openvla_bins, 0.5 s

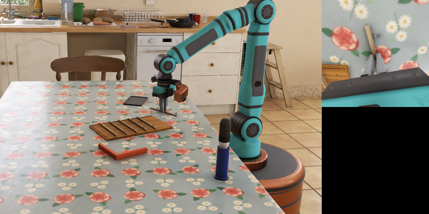R 11 14 2044, -3 95 30, 67 -21 71, 9. Base. Camera 1395, 3 -95 -30

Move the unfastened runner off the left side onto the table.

122 130 121 128 128 128 16 128 128 128
